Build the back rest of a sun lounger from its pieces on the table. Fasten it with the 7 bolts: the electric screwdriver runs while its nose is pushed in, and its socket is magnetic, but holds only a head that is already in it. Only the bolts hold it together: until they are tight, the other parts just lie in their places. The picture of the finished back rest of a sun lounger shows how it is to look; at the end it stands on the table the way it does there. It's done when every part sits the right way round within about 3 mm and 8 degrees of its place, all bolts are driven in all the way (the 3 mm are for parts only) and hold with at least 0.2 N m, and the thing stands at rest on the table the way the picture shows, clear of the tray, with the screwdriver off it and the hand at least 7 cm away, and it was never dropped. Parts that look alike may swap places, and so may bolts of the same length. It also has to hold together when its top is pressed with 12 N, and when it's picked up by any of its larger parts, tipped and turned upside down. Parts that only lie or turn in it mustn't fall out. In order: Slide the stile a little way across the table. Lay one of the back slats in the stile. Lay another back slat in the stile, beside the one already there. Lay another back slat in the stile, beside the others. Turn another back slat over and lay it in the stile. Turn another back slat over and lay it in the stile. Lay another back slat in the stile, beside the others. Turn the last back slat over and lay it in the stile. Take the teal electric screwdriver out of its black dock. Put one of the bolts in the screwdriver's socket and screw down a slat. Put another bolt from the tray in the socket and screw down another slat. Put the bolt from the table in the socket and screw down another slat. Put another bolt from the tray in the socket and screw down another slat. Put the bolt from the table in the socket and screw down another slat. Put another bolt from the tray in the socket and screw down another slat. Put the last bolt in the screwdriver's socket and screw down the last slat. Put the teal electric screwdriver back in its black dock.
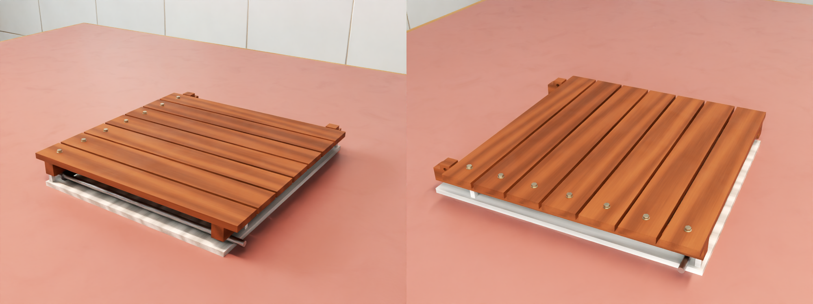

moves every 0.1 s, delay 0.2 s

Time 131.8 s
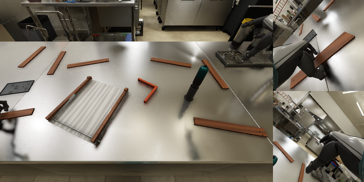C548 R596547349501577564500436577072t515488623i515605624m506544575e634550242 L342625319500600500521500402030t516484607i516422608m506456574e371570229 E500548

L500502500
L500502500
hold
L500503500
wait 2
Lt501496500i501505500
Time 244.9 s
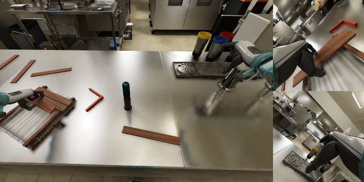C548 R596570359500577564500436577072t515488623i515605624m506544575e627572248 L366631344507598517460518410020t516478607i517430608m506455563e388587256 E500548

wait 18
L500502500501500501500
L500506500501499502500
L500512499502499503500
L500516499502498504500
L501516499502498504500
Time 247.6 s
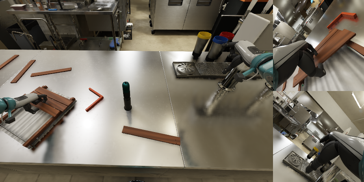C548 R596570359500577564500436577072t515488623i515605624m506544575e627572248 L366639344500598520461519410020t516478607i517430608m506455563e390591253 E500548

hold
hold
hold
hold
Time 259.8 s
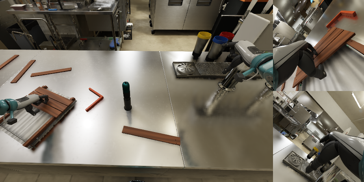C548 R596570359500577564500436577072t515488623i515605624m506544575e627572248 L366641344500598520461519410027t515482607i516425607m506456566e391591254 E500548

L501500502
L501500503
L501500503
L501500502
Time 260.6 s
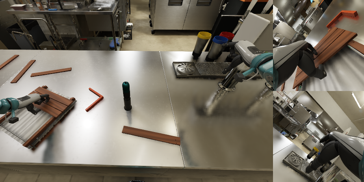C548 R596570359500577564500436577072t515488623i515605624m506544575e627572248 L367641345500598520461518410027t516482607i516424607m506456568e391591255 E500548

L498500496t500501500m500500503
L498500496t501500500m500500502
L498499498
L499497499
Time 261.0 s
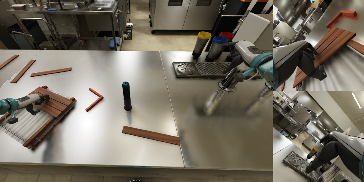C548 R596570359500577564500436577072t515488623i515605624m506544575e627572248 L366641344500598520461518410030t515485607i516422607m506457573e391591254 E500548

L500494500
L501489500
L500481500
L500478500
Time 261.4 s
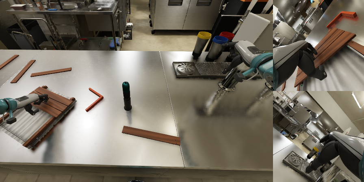C548 R596570359500577564500436577072t515488623i515605624m506544575e627572248 L366639344500598520461519410030t516484607i516422607m506456574e390591253 E500548

L500481500
L500487500
hold
L500498499
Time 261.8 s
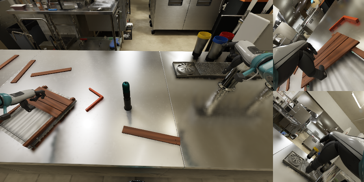C548 R596570359500577564500436577072t515488623i515605624m506544575e627572248 L366631344500598520461518410030t516484607i516422607m506456574e388590252 E500548

hold
L500500500
hold
hold
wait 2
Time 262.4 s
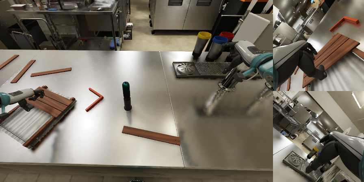C548 R596570359500577564500436577072t515488623i515605624m506544575e627572248 L366630344500598520461518410030t516484607i516422607m506456574e388589251 E500548

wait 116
R499500499t500505502i500492502 L501499500501500500500
R495501497499500500500t500510502i500486502 L503495501502499500500
R490502493497501500500t500512501i500485498 L506489502503498499500
R481503487495502501500t500511499i500489493 L511482503504497498500
R473505482493502501500t500509495i500490486 L516475505506496498500
R467508478491502501500t500510490i501491485 L521466507508494497500
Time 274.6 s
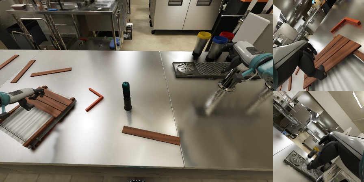C548 R593571357501578563500437578055t515497625i515591625m506544575e626573248 L367627344500597523463521410030t516484607i516422607m506456574e388590250 E500548

R464511476490503501500t500512484i500496493 L525460509509493496500
R463514476490503501500t500509489i500499498 L527459510510493496500
R464517477490503501500t500506501i501492496m500500498 L527459510510493496500
R465520477490502501500t501511503i503485493m500500497 L527462509509494496500
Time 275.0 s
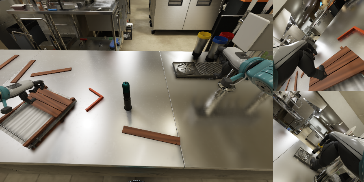C548 R580574348502585553504447585034t516512615i516579609m506544575e623577252 L376614347502595533471532410030t516484607i516422607m506456574e390593246 E500548

R466523476490502501500t501516501i503484493m500500497 L526463509509494497500
R466525477490503501500t500497494i499507502m500500502 L527461510510493497500
R466527477490503501500m500500502 L528459510510493496500e517509514
R466529478491502501500t499490495m500500502 L529459510510493496500
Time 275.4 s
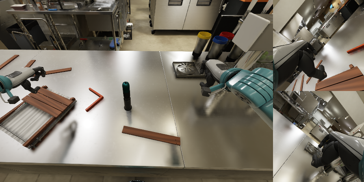C548 R565583338502591541508459591015t516525613i518565603m506544572e615584258 L387597352503589545482545413030t516484607i516422607m506456574e393596247 E500548

R467531479491502501500 L528461509510493497500
R468534479491502501500 L524466508509494497500
R468536479491503500500e475518501 L519473507507495497500
R469536479492502500500 L514481505505497498500
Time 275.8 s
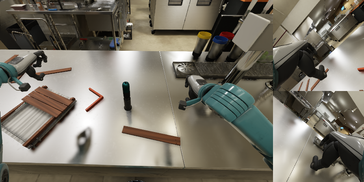C548 R551595328502596528513472595029t516516607i516577608m506544574e604593262 L399579357501581558494558419030t516484607i516422607m506456574e400599254 E500548

R471534480492502501500 L509487503503498499500
R473534480492502501500 L504494501
R474534482493502501500
R475536483493502501500
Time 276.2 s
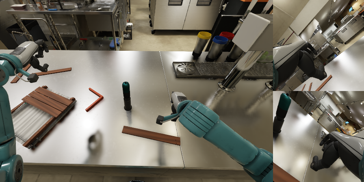C548 R538610318502599517516483597029t516516607i516578608m506544574e593600261 L406570359500577564500564423030t516484607i516422607m506456574e405600259 E500548

R476536484493502501500
R478534485494501501500e484509491
R480529487495501501500
R486520491497501501500
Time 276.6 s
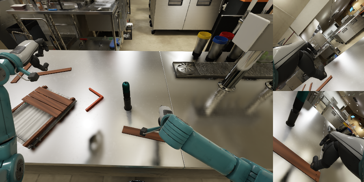C548 R527625310501600506520494598029t516516607i516578608m506544574e584607256 L406570359500576564500564424030t516484607i516422607m506456574e405600259 E500548

R492513494498501500500
R497506498499500500500
hold
hold
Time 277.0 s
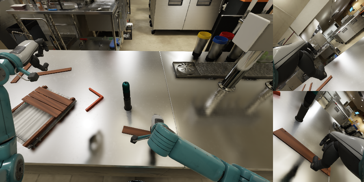C548 R521635306501600501521499598029t516516607i516578608m506544574e580609254 L406570359500576564500564424030t516484607i516422607m506456574e405600259 E500548

hold
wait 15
R500501500
R499504500
R499510500
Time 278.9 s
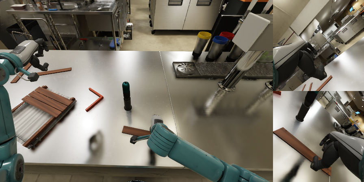C548 R521635306501600500521499598029t516516607i516578608m506544574e580609254 L406570359500576564500564424030t516484607i516422607m506456574e405600259 E500548

R499517500
R500522499
R500524498
R499521499
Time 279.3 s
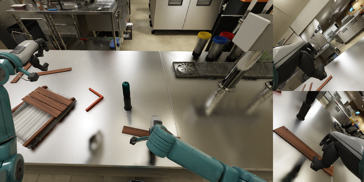C548 R521639306501600500521499598029t516516607i516578608m506544574e580610252 L406570359500576564500564424030t516484607i516422607m506456574e405600259 E500548

R499516500e502500498
R499510500
R500506500
hold
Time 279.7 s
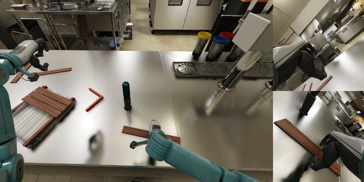C548 R520648306501600500521499598029t516516607i516578608m506544574e581610250 L406570359500577564500564423030t516484607i516422607m506456574e405600259 E500548

R500501500
hold
hold
hold
hold
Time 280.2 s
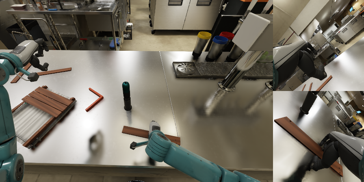C548 R520649306501600501521499598029t516516607i516578608m506544574e581610249 L406570359500576564500564424030t516484607i516422607m506456574e405600259 E500548

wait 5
R500501500
R500502500
R500503500
R500503500
R500503500
Rt501499500
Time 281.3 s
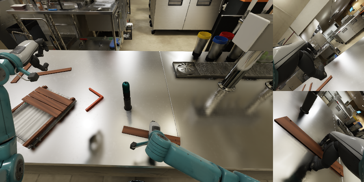C548 R520650306501600501521499598029t515516607i516578608m506544574e581610249 L406570359500576564500564424030t516484607i516422607m506456574e405600259 E500548

hold
Rt501501500i500499500
Rt501505500i500495500
R500502500
Rt501505500i500495500
Ri501495500
R500502499t501502500i501495500
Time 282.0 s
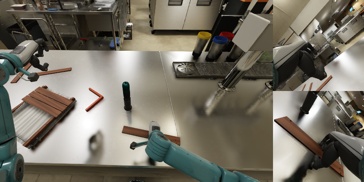C548 R520650306501600501521499598023t516520607i516574607m506544574e581610249 L406570359500577564500564423030t516484607i516422607m506456574e405600259 E500548

Rt500498500i500499500
R500503499t500502499i500497499m500500499
Rt500506498i501493497m500500497
Rt501509498i502492497
R501502500i501492498m500500497
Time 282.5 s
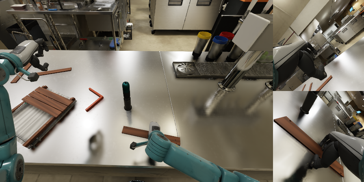C548 R520650306500600501521499598021t516521606i517571607m506544573e581610249 L406570359500576564500564424030t516484607i516422607m506456574e405600259 E500548

Rt501510498i501490497m500500497
Rm500500497
Rm500500497
Rm500500497e469516455
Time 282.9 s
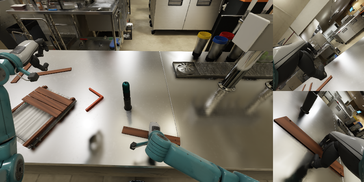C548 R520650306500600501521499598020t516522606i517570607m506544569e581610249 L406570359500576564500564424030t516484607i516422607m506456574e405600259 E500548

Rm500500497
Rm500500497
hold
Rm500501498
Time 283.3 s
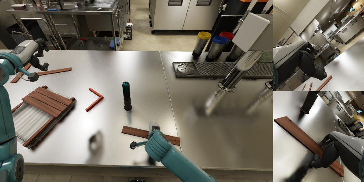C548 R520650306500600500521500598019t517522607i517570607m506544565e573614238 L406570359500576564500564424030t516484607i516422607m506456574e406600260 E500548

hold
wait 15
R501501500 L503500499500501499500
R501500500 L507500498499501497500
R501495500 L513501496497502493500
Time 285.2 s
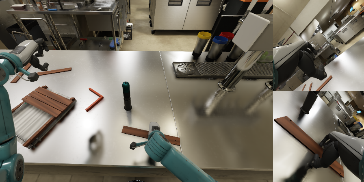C548 R520650306500600500521499598020t517522606i517570607m506545563e573614238 L406570359500576564500564424030t516484607i516422607m506456574e405600259 E500548

R501490500 L520501494496504489500
R500483501500500501500 L526503491495505486500
R500478501500500502500 L530505490494506484500
R499475502500500505500 L531505489494506483500
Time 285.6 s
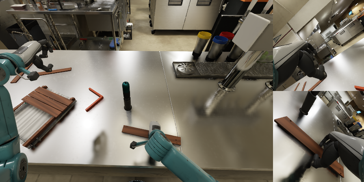C548 R520647306501600500521499598020t517522607i517570607m506545563e573614238 L413570357512578561504561421030t516484607i516422607m506456574e407600260 E500548

R498476503501499508500 L530504490494506484500e517507501
R497476506501499512500 L530503490494506484500
R496476509501498516500 L531503491494506483500
R495478511502498518500e510498502 L532504491494506483500
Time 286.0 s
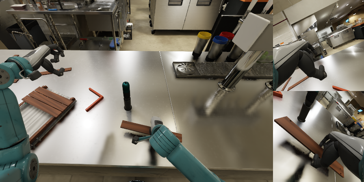C548 R519638306493600501520500598020t517522607i517570607m506545563e573614239 L425572352533578553510553416030t516484607i516422607m506456574e413603260 E500548

R494480510502498518500 L532505490494506483500
R494480510502498518500 L533505489494507483500e511507493
R495479509502498518500 L533505489494507482500e506506490
R495480509502499518500 L533506489494506482500e503506488
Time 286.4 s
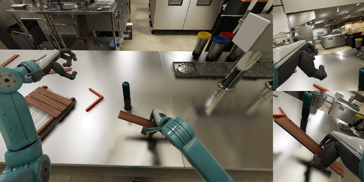C548 R516628311466594502516503599020t517522607i517570607m506545563e576613240 L441573347559570541515541410030t516484607i516422607m506456574e421606260 E500548

R495482509502499518500 L534506489494506483500e499506486
R495481509502498518500 L535506489494507483500e498505486
R494480509502498519500 L534506489494507482500e502505486
R494480510502498519500 L533506489494506482500e504505486
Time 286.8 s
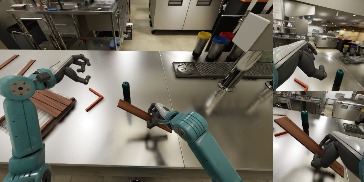C548 R513619315443582504513505599020t517522607i517570607m506545563e579613239 L457575342578555529515529405030t516484607i516422607m506456574e422609255 E500548

R494482510502498519500 L533506489494506483500e505506486
R494482509503498519500 L533507489494506484500e502504486
R494482508502498518500 L533507489494506484500e498503486
R494481509502499518500 L533507489494506483500e502504487
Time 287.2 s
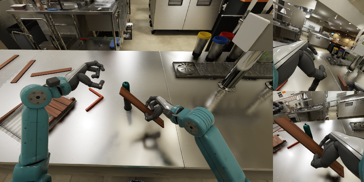C548 R509610319422563504508505600020t517522607i517570607m506545563e581612239 L472577337592535517512516402030t516484607i516422607m506456574e424611249 E500548

R493481510502499519500 L534507489494506483500e504504489
R493481510502498519500 L532506491495506484500e502503491
R494481509502498518500 L528505492495505486500e501501494
R494481510502498518500 L520504494496503490500
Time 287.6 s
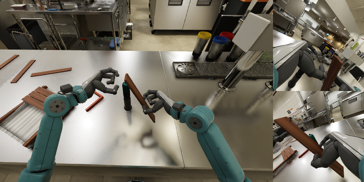C548 R506601323408540503505504600020t517522607i517570607m506545563e580613238 L486579332599513507506505400030t516484607i516422607m506456574e424612244 E500548

R493480511502498518500 L513503496498502494500
R493483510502499516500 L507502498499501497500
R494486507501499514500
R495489505501499511500
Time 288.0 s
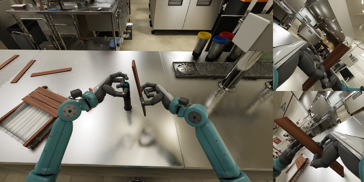C548 R503592327401515501501502600020t517522607i517570607m506545563e579612241 L494580329600500502502500400030t516484607i516422607m506456574e426613242 E500548

R497493504501499507500
R498496502500500504500
hold
R500500499500500500500
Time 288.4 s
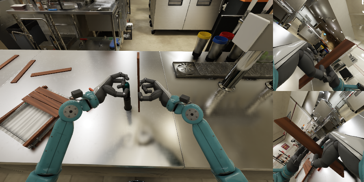C548 R501587329400501499499500600020t517522607i517570607m506545563e578612243 L494580329600500502502500400030t516484607i516422607m506456574e427613242 E500548

hold
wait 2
Rt500510496
hold
hold
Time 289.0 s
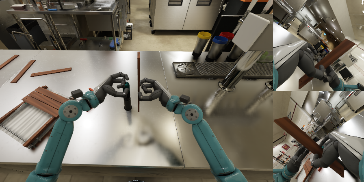C548 R501587329400500500500500600020t517522607i517570607m506545563e577613243 L494580329600500502502500400030t516484607i516422607m506456574e427613242 E500548

hold
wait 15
Ri502490497
hold
hold
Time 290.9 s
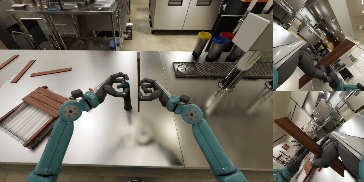C548 R501587329400500500500500600020t516522607i517570607m506545563e577613243 L494580329600500502502500400030t516484607i516422607m506456574e427613242 E500548

hold
Rt501509497
hold
L504500500500501499500e497499503
L509501500
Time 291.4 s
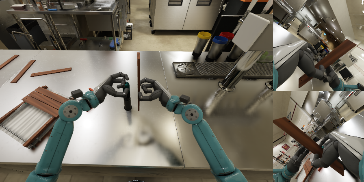C548 R501587329400500500500500600020t516523606i518570608m506545563e577613243 L494580329600500502502500400030t516484607i516422607m506456574e427613242 E500548

L513502501500501499500e498499505
L517503500499501499500e500499505
L516502500
L514500500500500499500e504500504
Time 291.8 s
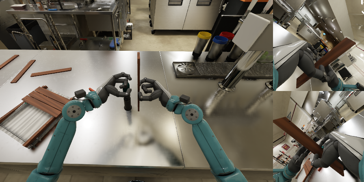C548 R501587329400500500500500600020t516523606i518570608m506545563e577613243 L498580329600499501501500400030t516484607i516422607m506456574e426613243 E500548

L510500500
L506501501e496498504
hold
L501500500
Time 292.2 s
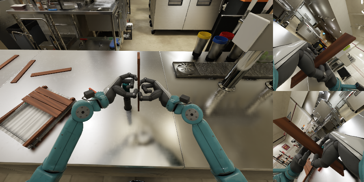C548 R501587329400500500500500600020t516523606i518570608m506545563e577613243 L503581329600498500500499400030t516484607i516422607m506456574e427613245 E500548

L501500500
hold
hold
Lt500497499i500503500
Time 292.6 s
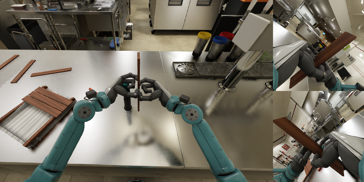C548 R501587329400500500500500600020t516523606i518570608m506545563e577613243 L504581330600498500500499400030t516484607i516422607m506456574e427612246 E500548

Lt500495499i500505500
hold
Lt501496500i501505500
Lt501497500i501505500
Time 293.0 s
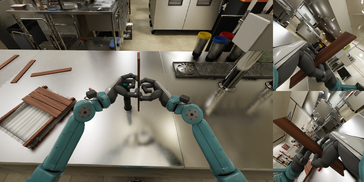C548 R501587329400500500500500600020t516523606i518570608m506545563e577613243 L504581330600498500500499400025t516481606i516426607m506456574e427612246 E500548

Lt500502500i500505500
Lt500502500i499500500
Lt500497499i500503498m500500499
Lt500492498i501507497m500500497
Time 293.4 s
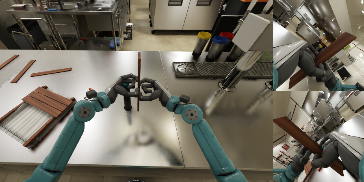C548 R501587329400500499500500600020t516523607i518570608m506545563e577613243 L504581330600498500500499400022t516480606i517430608m506456574e427612246 E500548

Rt501509497 Lt501490498i502509497
Lm500500497
Lt501490498i502511497m500500497
Lm500500497
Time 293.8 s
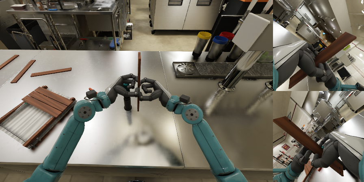C548 R501587329400500500500500600020t516523607i518570608m506545563e577613243 L504581330600498500500499400020t517479606i517431607m506456571e427612246 E500548

Lt500490497i501511496m500500497
Lm500500497
Ri501490496 Lm500500497
Lm500500497
